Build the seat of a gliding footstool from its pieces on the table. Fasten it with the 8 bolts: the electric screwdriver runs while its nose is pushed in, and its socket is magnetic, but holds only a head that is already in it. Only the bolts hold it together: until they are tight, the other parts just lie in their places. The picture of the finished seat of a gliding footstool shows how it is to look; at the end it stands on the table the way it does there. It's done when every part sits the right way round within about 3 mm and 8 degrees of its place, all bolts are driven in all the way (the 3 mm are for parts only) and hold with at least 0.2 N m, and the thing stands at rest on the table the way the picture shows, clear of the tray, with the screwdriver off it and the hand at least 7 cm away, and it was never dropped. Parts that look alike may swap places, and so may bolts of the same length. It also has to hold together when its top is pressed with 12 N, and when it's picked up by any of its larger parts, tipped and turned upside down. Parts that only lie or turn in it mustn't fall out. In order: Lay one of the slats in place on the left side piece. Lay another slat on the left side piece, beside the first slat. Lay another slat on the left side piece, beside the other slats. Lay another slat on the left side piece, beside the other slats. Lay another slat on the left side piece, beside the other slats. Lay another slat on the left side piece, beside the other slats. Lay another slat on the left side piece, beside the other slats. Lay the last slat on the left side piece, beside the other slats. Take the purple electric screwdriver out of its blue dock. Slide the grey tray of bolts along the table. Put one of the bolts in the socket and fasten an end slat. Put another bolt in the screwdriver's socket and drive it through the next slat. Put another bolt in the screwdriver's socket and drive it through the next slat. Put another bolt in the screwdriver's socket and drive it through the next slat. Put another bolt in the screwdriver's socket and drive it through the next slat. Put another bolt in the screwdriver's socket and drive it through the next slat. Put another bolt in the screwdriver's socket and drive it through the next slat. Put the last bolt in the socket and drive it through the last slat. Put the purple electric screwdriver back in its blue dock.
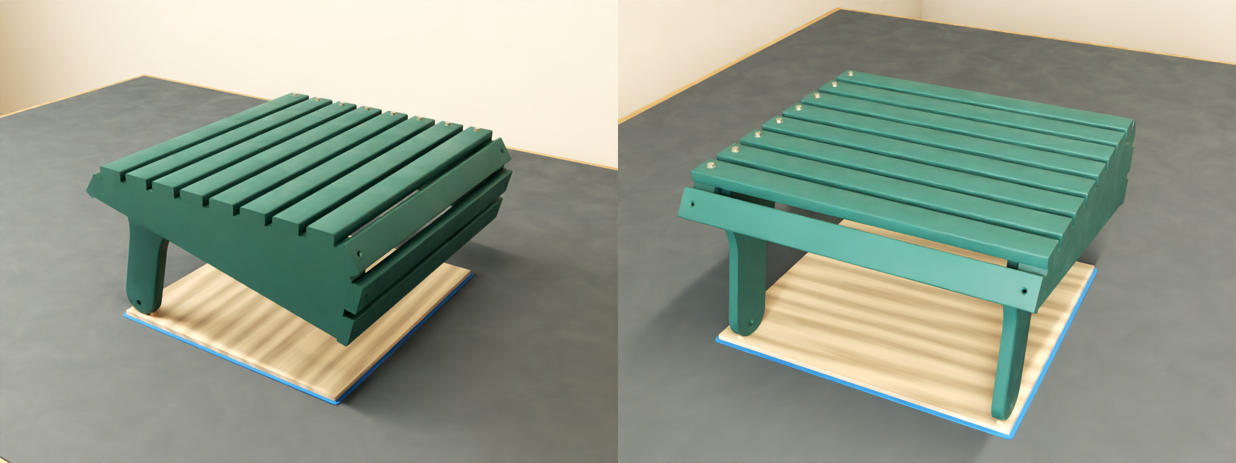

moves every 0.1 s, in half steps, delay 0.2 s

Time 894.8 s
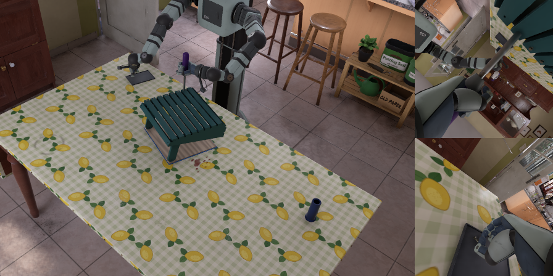C543 R420856759500600501483499599000t515534588i516545589m506536560r492533554e466774775 L485784674402509485515493401000t529447587i516470559m504471558r492473554e582748695

R502504504
R502502504
R502502504
R500502500 Li502492489
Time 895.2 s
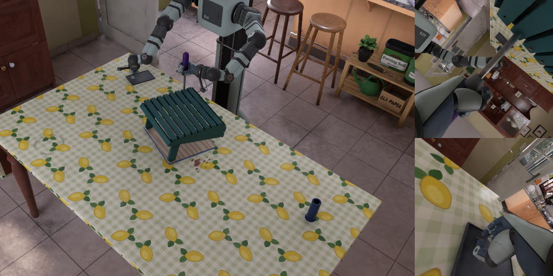C543 R420858759500600501483499599001t515529590i515549592m506536563r492533556e467776775 L485784674402509485515493401000t529447587i516470559m505471558r492473554e582747695

R503502496
R504502495
R503502496
R503502501 Lm499491492
